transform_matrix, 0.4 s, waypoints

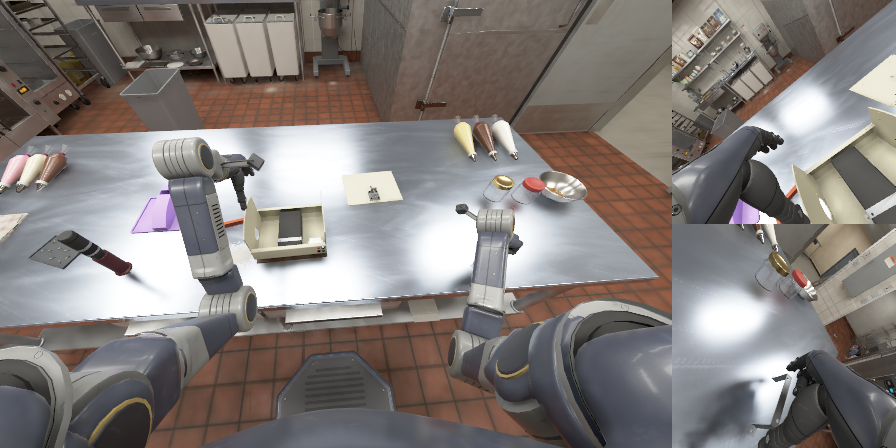R 418 -517 44, -18 -9 -98, 43 -90 0, 69, tips 15 -10 123, 15 104 124, 6 44 74, -10 40 66, -21 39 59. L 562 203 241, 9 0 -100, -100 1 -9, 96, tips 15 12 123, 21 -106 124, 4 -106 125, -13 -107 122, -28 -104 102. Base. Camera 107 -6 671, 59 -4 -80, -7 -100 0
right matrix: 0.882 0.435 -0.181 0.418 0.425 -0.901 -0.091 -0.517 -0.203 0.003 -0.979 0.044; gripper: 0.069; thumb: 0.015 -0.010 0.123; index: 0.015 0.104 0.124; middle: 0.006 0.044 0.074; ring: -0.010 0.040 0.066; little: -0.021 0.039 0.059
left matrix: -0.005 -0.996 0.089 0.562 -1.000 0.005 -0.001 0.203 0.000 -0.089 -0.996 0.241; gripper: 0.096; thumb: 0.015 0.012 0.123; index: 0.021 -0.106 0.124; middle: 0.004 -0.106 0.125; ring: -0.013 -0.107 0.122; little: -0.028 -0.104 0.102
base: 0.000 0.000 0.000

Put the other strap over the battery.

right matrix: 0.882 0.434 -0.184 0.417 0.424 -0.901 -0.092 -0.516 -0.206 0.003 -0.979 0.043; gripper: 0.059; thumb: 0.015 -0.002 0.124; index: 0.015 0.099 0.125
left matrix: -0.005 -0.996 0.090 0.562 -1.000 0.005 -0.001 0.203 0.001 -0.090 -0.996 0.240
